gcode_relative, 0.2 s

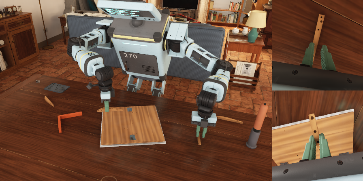R 565 -13 82, 0 1 -100, -91 -42 -1, 10. L 537 486 27, 0 0 -100, -17 99 0, 18. Base. Camera 1484 484 784, -82 -29 -50, -34 94 1

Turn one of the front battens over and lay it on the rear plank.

T1 G91 G1 X0.0 Y0.0 Z0.0 A0.0 B0.0 C0.0 S0.0
T2 G91 G1 X0.7 Y-5.2 Z0.0 A0.0 B0.0 C0.0 S17.7
